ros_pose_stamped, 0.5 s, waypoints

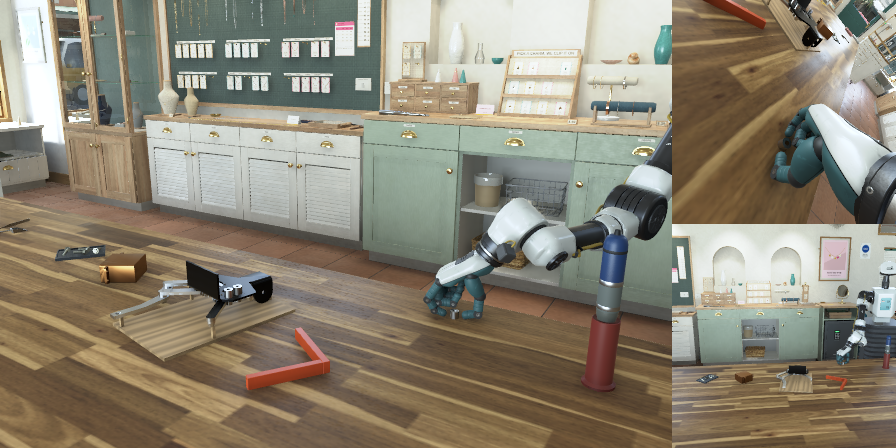R 591 -389 -4, -1 -1 -100, 52 -85 0, 15, tips 17 26 106, 17 68 107, 6 44 74, -10 41 66, -21 39 59. Base. Camera 1446 240 474, -64 -72 -27, -75 66 0
pose: {position: {x: 0.5912, y: -0.3893, z: -0.0043}, orientation: {x: 0.963, y: 0.270, z: -0.004, w: 0.002}}
gripper: {position: 0.0154}
thumb: {thumb_x: 0.0172, thumb_y: 0.0255, thumb_z: 0.1063}
index: {index_x: 0.0173, index_y: 0.0681, index_z: 0.1073}
middle: {middle_x: 0.0057, middle_y: 0.0437, middle_z: 0.0743}
ring: {ring_x: -0.0100, ring_y: 0.0407, ring_z: 0.0663}
little: {little_x: -0.0214, little_y: 0.0392, little_z: 0.0594}
base: {forward: 0.0000, left: 0.0000, turn_left: 0.000}

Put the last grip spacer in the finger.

pose: {position: {x: 0.5920, y: -0.3887, z: -0.0038}, orientation: {x: 0.963, y: 0.270, z: -0.004, w: 0.001}}
gripper: {position: 0.0078}
thumb: {thumb_x: 0.0173, thumb_y: 0.0305, thumb_z: 0.1064}
index: {index_x: 0.0171, index_y: 0.0622, index_z: 0.1082}
middle: {middle_x: 0.0057, middle_y: 0.0437, middle_z: 0.0745}
ring: {ring_x: -0.0100, ring_y: 0.0407, ring_z: 0.0664}
little: {little_x: -0.0213, little_y: 0.0392, little_z: 0.0595}
